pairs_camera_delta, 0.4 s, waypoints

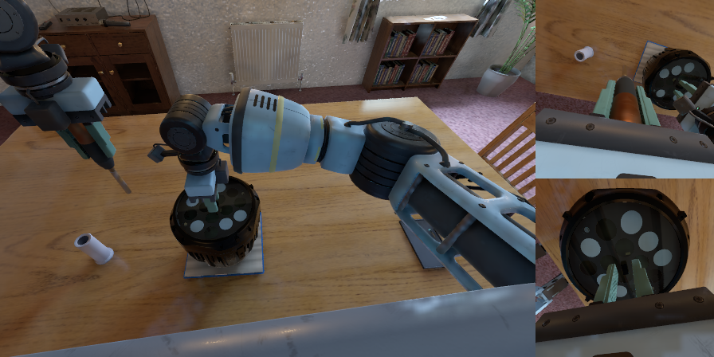R -124 51 515, 0 65 76, -6 -76 65, 24. L -308 -51 411, 0 64 77, 99 -9 8, 30. Base. Camera 629, 0 -66 -75

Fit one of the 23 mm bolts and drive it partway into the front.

R: position x=+21 y=-20 z=-22 rotation rx=-0.2 ry=+2.6 rz=+3.0 grip=-8 | L: position x=+0 y=+0 z=-1 grip=-29
